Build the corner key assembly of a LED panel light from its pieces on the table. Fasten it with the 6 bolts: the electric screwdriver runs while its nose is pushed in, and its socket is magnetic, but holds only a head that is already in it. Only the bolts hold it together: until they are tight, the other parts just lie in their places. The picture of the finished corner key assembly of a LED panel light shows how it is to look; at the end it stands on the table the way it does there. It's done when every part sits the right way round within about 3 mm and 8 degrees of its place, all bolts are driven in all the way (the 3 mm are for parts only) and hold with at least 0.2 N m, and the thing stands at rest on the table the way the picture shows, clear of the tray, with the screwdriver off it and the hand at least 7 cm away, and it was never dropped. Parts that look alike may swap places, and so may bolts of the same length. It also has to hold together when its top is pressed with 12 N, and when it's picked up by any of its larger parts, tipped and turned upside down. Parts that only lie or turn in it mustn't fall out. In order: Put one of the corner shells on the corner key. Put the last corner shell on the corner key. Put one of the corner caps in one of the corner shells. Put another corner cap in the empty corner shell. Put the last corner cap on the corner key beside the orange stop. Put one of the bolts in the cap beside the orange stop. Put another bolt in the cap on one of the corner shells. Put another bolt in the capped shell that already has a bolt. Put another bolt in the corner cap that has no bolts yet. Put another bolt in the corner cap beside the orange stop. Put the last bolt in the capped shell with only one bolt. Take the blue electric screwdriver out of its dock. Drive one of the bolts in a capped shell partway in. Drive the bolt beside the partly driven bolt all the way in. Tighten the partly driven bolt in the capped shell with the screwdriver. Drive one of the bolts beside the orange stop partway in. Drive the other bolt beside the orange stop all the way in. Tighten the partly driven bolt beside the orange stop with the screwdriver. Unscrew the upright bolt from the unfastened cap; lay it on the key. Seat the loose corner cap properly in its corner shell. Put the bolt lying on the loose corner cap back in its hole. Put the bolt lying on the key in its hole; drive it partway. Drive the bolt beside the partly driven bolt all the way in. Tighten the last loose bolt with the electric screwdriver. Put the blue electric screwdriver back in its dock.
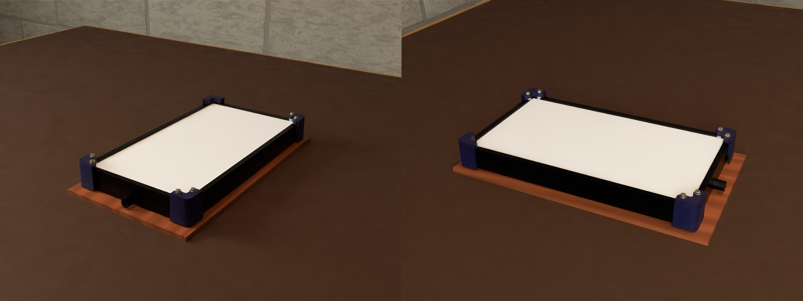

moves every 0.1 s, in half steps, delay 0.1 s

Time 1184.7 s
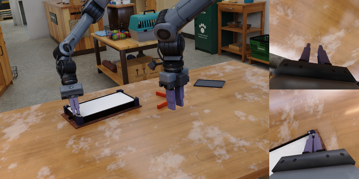C520 R427632555514582445404499473006e445535649 L527606499500600502578498562028e570495457

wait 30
R500500500500498500514
R500500500500498500506
hold
hold
R500496500
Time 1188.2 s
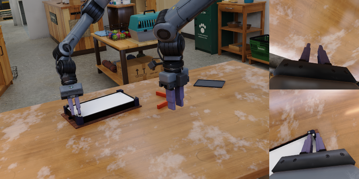C520 R427632555515582445404499472020e445535648 L527606499500600502578498562028e570495457

R500482500
R497466500500504500500
R497454497500512503500
R497452494497522506521
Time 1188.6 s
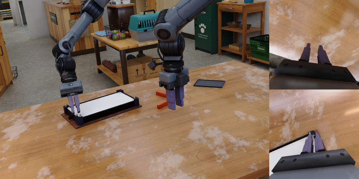C520 R427627554513582445403498475012e444534653 L527606499500600502578498562028e570495457

R497466494496530507500
R496484493497534506500e525518535
R497492492497536503500
R497494492496538502500
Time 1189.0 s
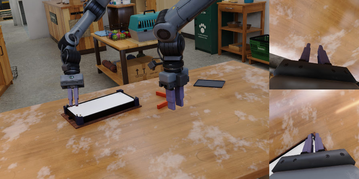C520 R426621553496581442400494498022e448536661 L527606499500600502578498562028e570495457

R496496496497538500500
R497496497499536499500
R497496494499536499500
R497498494498536496500
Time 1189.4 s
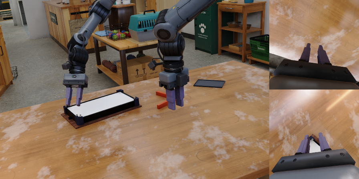C520 R426619551480581444404494526033e453540663 L527606499500600502578498562028e570495457

R498496496498536493500
R499496499500536492500
R500498500501536493500
R500498500503536491500
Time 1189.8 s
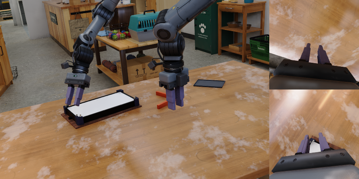C520 R425619550470582451415500552033e457544662 L527606499500600502578498562028e570495457

R500498497501534490500
R499500499501534487500
R500500500501534487500
R501500501504534487500e526522475
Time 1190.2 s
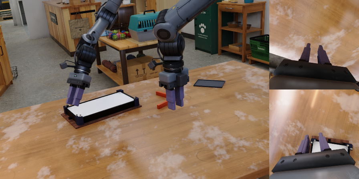C520 R425618550465585461432506573033e461547658 L527606499500600502578498562028e570495457

R503502500505534486500
R504500498504532484500
R503500500504532484500
R503500500505532486500
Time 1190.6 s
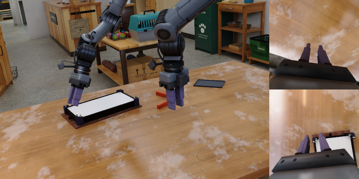C520 R425618550466590472453510588033e467552652 L527606499500600502578498562028e570495457

R504500498507532484500
R504500498507532481500
R503500500507530481500
R504500501507530481500
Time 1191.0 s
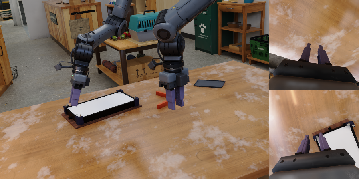C520 R426618549473595484477510597033e474556642 L527606499500600502578498562028e570495457

R506500500507530481500
R508500500507530481500
R507500501508528480500
R506502500508528480500
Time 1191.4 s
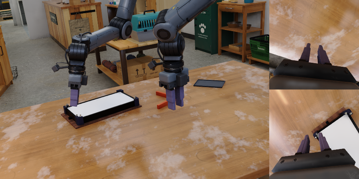C520 R427618549485599493501507600033e480557631 L527606499500600502578498562028e570495457

R506506497509526479500
R507516498508524480500
R504534498507520484500
R503548500504514490500
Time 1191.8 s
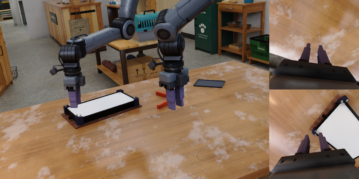C520 R428621549500600501521499598033e481555621 L527606499500600502578499562028e570495457

R500542500
R500530500
R500518500
R499510499500500500500
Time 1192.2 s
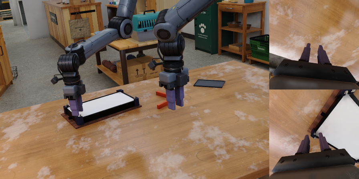C520 R429629549503600502525497597033e478554621 L527606499500600502578498562028e570495457

R500504500
R501502499
hold
hold
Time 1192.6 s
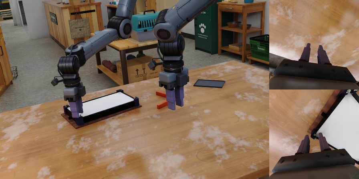C520 R429630549503600502525497597033e478554621 L527606499500600502578498562028e570495457

hold
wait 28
R500510500
R500520500500500500497
R499516501
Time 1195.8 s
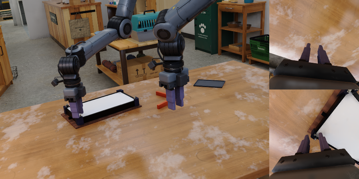C520 R429632549503600502525497597033e477553620 L527606499500600502578498562028e570495457

hold
R499500499
hold
R500500500500500500497
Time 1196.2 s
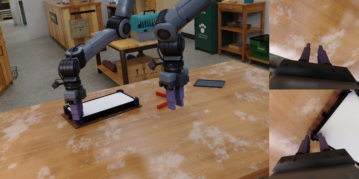C520 R429633549503600502525497597030e477553620 L527606499500600502578498562028e570495457

R500500500
R500500500500500500497
hold
R500500500500500500497
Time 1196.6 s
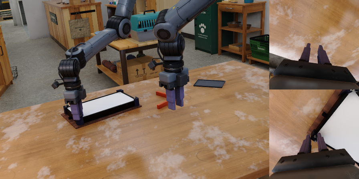C520 R429633549503600502525497597024e477553620 L527606499500600502578498562028e570495457

hold
R500500503500500500497
hold
R500500503500500500497
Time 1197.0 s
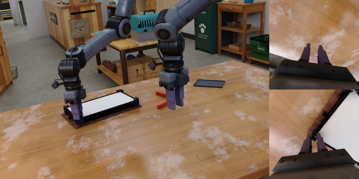C520 R429633548503600502525497597021e477553620 L527606499500600502578498562028e570495457

hold
hold
hold
hold
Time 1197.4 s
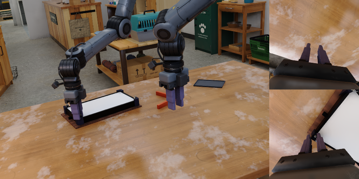C520 R429633548503600502525498597021e477553621 L527606499500600502578498562028e570495457

hold
hold
hold
hold
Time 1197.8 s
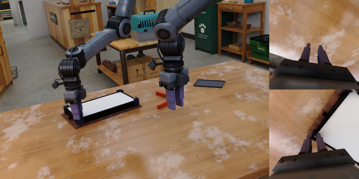C520 R429633549503600502525498597021e477553621 L527606499500600502578498562028e570495457

R500500500
hold
hold
hold
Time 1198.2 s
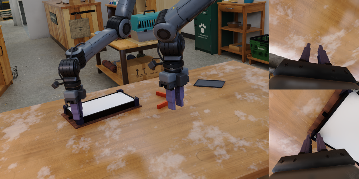C520 R429633549503600502525497597021e477553620 L527606499500600502578498562028e570495457

hold
hold
hold
hold
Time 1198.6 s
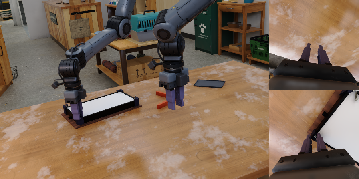C520 R429633549503600502525497597021e477553620 L527606499500600502578498562028e570495457

hold
hold
hold
hold
